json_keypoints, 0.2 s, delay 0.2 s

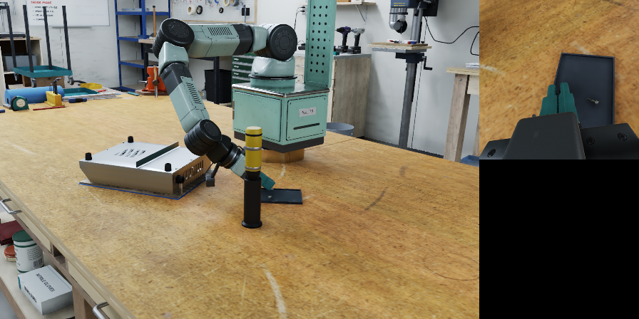R 269 249 787, -72 34 -61, 42 91 0, 6. Camera 1094 1133 1217, -61 -74 -29, -78 63 1
{"arm": {"points": [354.9, 208.8, 860.3, 263.4, 237.2, 786.8, 274.5, 261.0, 786.9]}}

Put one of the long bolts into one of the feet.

{"arm": {"points": [367.5, 196.2, 924.7, 284.2, 226.6, 843.3, 293.1, 244.7, 843.3]}}
